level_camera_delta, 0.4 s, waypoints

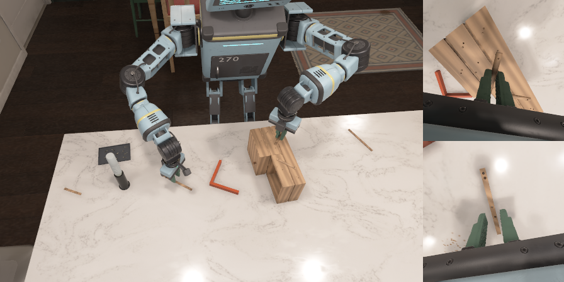R -163 1111 638, 0 100 0, -48 0 -88, 24. L 272 963 743, 0 100 0, 83 0 -56, 9. Base. Camera 1166, -1 80 60, 100 1 0

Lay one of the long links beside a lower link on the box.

R500505500500500500500 L501504500500500500499
